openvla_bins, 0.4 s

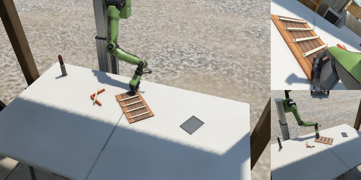R 0 7 1815, 1 76 65, -65 50 -58, 0, tips 16 41 105, 22 49 107, 6 45 70, -10 42 61. Base. Camera 1197, -1 -76 -65

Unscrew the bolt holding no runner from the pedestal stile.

128 128 128 128 128 128 1 128 123 129 128 134 129 128 128 128 128 128 128 128 128 128
